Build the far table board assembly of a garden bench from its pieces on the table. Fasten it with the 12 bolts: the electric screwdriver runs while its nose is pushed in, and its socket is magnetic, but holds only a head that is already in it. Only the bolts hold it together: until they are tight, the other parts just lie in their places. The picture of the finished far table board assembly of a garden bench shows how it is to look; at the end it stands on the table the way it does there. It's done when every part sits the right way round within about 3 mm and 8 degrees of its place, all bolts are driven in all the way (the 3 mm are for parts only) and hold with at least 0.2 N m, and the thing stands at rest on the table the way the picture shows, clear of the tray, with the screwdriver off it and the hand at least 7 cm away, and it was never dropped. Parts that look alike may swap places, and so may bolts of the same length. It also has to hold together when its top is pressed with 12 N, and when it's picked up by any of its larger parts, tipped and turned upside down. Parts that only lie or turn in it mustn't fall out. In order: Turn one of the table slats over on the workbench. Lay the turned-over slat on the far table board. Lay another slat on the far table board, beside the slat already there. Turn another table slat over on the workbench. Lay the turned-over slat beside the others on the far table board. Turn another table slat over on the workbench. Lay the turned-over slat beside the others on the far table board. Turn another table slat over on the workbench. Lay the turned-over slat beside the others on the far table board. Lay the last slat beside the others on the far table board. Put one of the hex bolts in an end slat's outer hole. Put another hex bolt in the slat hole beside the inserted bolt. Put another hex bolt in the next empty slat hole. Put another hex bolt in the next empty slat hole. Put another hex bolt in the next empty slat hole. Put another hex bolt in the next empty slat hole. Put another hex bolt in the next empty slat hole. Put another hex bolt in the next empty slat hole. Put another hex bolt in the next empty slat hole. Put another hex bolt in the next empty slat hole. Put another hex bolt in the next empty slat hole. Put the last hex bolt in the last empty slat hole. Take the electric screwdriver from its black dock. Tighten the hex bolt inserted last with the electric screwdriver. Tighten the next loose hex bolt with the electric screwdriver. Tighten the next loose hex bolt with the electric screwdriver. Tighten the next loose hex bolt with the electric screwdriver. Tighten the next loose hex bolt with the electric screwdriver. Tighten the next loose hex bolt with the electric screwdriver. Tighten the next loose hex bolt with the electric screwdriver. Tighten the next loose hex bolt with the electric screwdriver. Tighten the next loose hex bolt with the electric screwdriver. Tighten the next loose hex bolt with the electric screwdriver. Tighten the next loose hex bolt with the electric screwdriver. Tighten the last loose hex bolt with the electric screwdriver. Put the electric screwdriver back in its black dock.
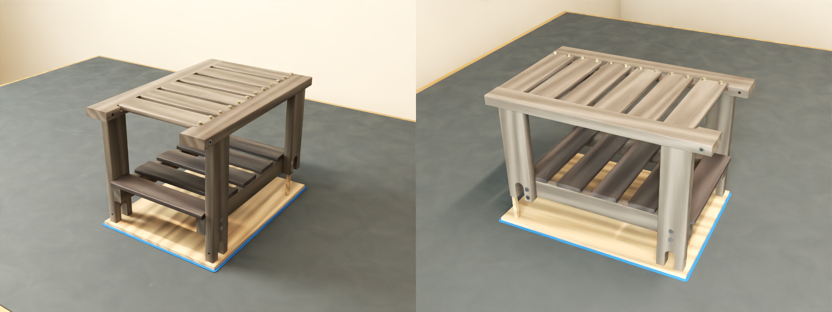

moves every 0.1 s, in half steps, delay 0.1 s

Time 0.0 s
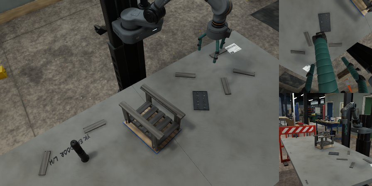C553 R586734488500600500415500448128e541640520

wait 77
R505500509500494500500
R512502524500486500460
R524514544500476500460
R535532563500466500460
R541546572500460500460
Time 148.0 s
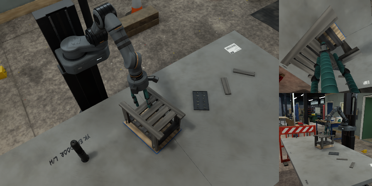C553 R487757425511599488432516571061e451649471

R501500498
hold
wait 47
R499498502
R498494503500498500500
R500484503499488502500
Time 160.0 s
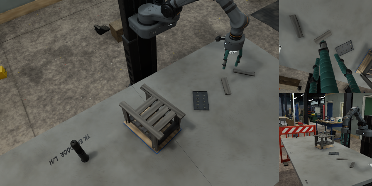C553 R617762490503600497533496406072e577657524

R515558494500432503500
R515558494499432502500
R516556495499430502500
R515556494502430501500
R513558493502430501500
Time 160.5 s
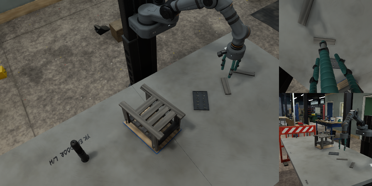C553 R621778488501600499584498445072e583669518

R513560493502432501500
R515560494500434500500
R514560495500440500500
R511552496500456500500
R505538496500472500500
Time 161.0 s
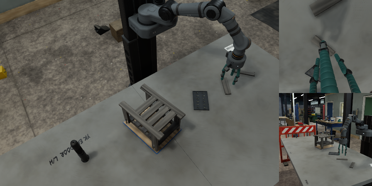C553 R625794487500600500600500498072e587683513

R501520498
R500506500498496499500
hold
hold
hold
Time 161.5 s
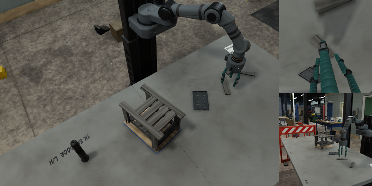C553 R625796487500600500600500505072e588685513

hold
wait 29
R502500501500506500486
R499502507501518498500
R499504512501532498500
R497506518500544500500
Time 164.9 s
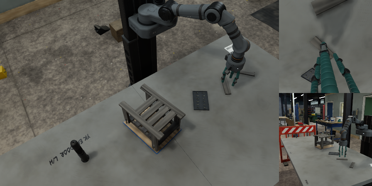C553 R625797488501600500600499491059e588684513

R498506522500552500500
R498506522500556500500
R498506522500556500500
R497506523500556500500
R497506523502556501500
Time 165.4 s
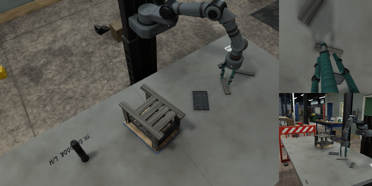C553 R624799494501600500583499444058e589682517

R497506523502556501500
R497508523500556500500e510500523
R498506522500556500500
R499506524500556500500
R497506520500556500500
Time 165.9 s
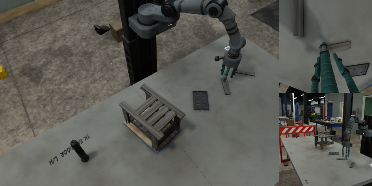C553 R624800500501600500543500410058e591682522

R494506521500556500500
R497506520500552500500
R498510519500544500500
R499518512499528502500
R501524506500514500500
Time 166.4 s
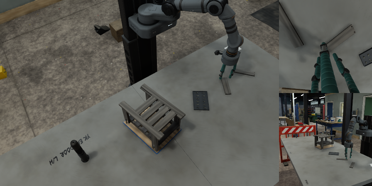C553 R623803505501600500502500400058e593682525

R502522501500506500500
R500516500
R499510502
R500508500
R500508500
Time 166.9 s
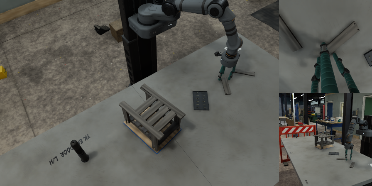C553 R623807505501600500499500400058e594686525

R500506497500500500484
hold
R501502498
hold
hold
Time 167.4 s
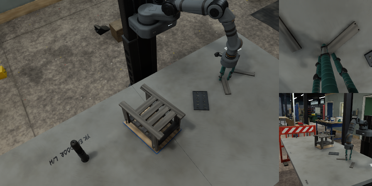C553 R623808505500600500499500400046e594687525

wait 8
R502500501500502500500
R508488499503512500500
R518472496506524499500
R526454492520534497500
R529442492536544493500
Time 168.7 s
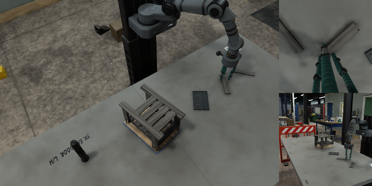C553 R625804504501600503487503401045e593685523

R531434489553550483500
R534426488561554474500
R535422487565554465500
R535424487567554456500
R532434484563554448500
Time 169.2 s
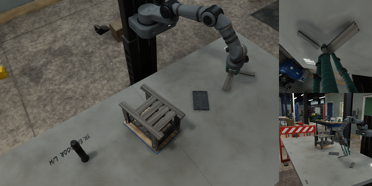C553 R634785502532584544452554431045e578688501

R527446485556552444500
R523460487548546444500
R520476490540538445500
R516494489532526452500
R512508491525514461500
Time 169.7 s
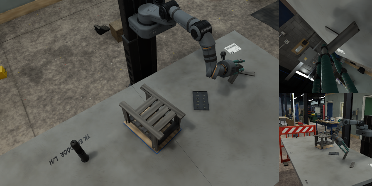C553 R641774498581533549472594483045e565703489

R506516495513506477500
R500518497
R491510495
R481510493
R469510484499500504500
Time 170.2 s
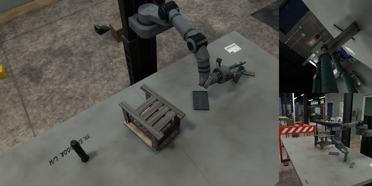C553 R641776497586516548486599492045e563714488

R462512481495498509500
R457514480492498517507e479468491
R456516481486498525500
R458522483483498532500
R459526481482498534500
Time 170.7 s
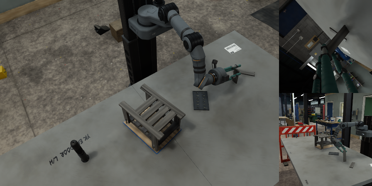C553 R630777490584530546474596485046e557703485

R457534480480498535500
R462538481480498535500
R465544483480498535500
R468550486480500535500
R471552488481500538500
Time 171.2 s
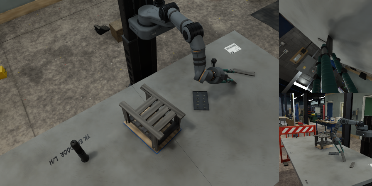C553 R620786485570560539448580470046e557692488

R474550488479500537500
R482550491479500537500
R488548493479500537500
R494544498480500535500
R497536498480500533500
